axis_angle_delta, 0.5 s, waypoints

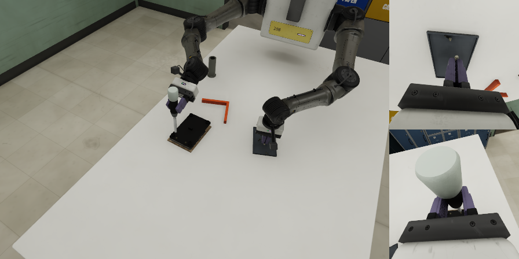R 826 -215 202, 91 -2 -41, -1 -100 1, 31. L 669 112 49, -7 -4 -100, 26 -97 2, 2. Base. Camera 1404 203 865, -58 -33 -74, -50 87 0

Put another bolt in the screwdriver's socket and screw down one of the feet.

right position: 0.0 -0.1 0.1; rotation: -0.27 -0.95 -0.13 0.1; gripper: 0.0
left position: -0.1 -0.4 1.3; rotation: -0.16 0.26 0.95 34.6; gripper: 0.5
base: 0.0 0.0 0.0
